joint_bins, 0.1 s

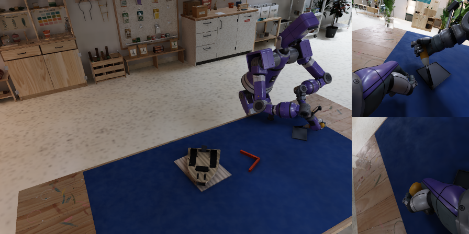R joints 54 18 -30 93 53 -74 91, 520 23 65, -14 93 -35, 59 -21 -78, 0, tips 36 63 103, 20 36 70, 6 35 70, -9 32 64. L joints 60 42 -85 133 -5 -73 132, 356 -11 36, 10 -66 -74, -91 -36 20, 0, tips 35 -65 102, 21 -42 64, 5 -40 64, -10 -38 58. Torso joints 408. Base. Camera 1390 -1472 1104, -77 34 -54, 43 90 -5

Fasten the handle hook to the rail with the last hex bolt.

129 127 132 119 145 127 116 0 128 128 128 128 128 128 128 128 128 128 128 128 128 128 128 128 128 128 128 0 128 128 128 128 128 128 128 128 128 128 128 128 128 128 128 128
